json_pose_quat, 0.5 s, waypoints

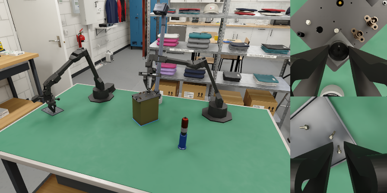R 402 -667 785, -1 -1 -100, 73 68 -1, 14. L 207 -3 976, 37 4 -93, 6 -100 -2, 25. Camera 1341 318 1507, -85 -26 -45, -29 96 0
{"right": {"position": [0.402, -0.667, 0.785], "rotation": [0.004, -0.400, -0.916, 0.005], "gripper": 0.014}, "left": {"position": [0.207, -0.003, 0.976], "rotation": [0.016, -0.981, -0.025, -0.190], "gripper": 0.025}}

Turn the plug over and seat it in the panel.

{"right": {"rotation": [0.003, -0.400, -0.916, 0.005]}, "left": {"position": [0.208, -0.003, 0.970], "rotation": [0.018, -0.981, -0.022, -0.190], "gripper": 0.015}}
